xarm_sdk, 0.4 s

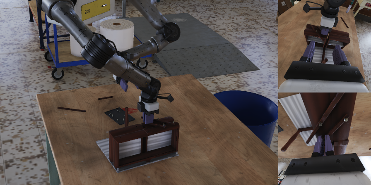R 458 -110 181, 0 1 -100, 87 -49 0, 7. L 312 -29 273, 83 -43 -36, -46 -89 0, 54. Base. Camera 1321 -1507 1174, -49 74 -46, 83 56 2
right.set_servo_cartesian([458.0, -110.2, 180.6, -179.8, -0.2, 60.8])
right.set_gripper_position(67)
left.set_servo_cartesian([311.8, -29.3, 272.5, -179.2, -69.0, -28.1])
left.set_gripper_position(489)
base.move(0.0, 0.0, 0.0)

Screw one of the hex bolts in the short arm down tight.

right.set_servo_cartesian([458.2, -109.2, 180.6, -179.8, -0.2, 66.3])
right.set_gripper_position(0)
left.set_servo_cartesian([311.8, -29.4, 272.7, -179.2, -69.0, -28.1])
